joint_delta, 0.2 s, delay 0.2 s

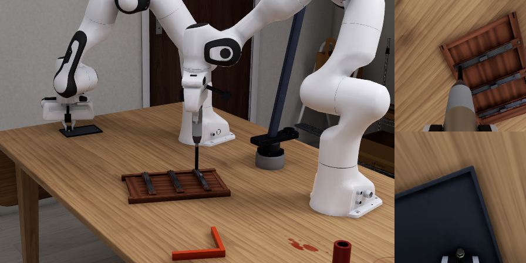R joints -18 34 -22 130 35 21 46, 432 -713 15, 0 0 -100, 91 -42 0, 2. L joints -18 -23 80 142 31 48 -7, 279 -41 214, -1 1 -100, 71 70 0, 32. Camera 1359 1529 774, -54 -78 -31, -83 56 2

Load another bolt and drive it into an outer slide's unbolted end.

R500500500500500500500498 L503502496501503499497468
